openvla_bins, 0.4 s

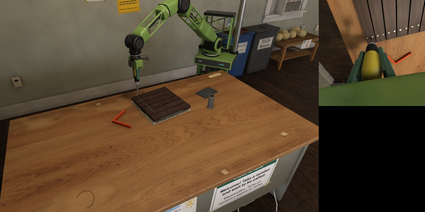R -152 -188 1494, 1 83 56, 54 47 -70, 33. Base. Camera 876, -1 -83 -56

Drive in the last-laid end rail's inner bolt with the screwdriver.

127 131 130 128 128 128 1 128 128 128
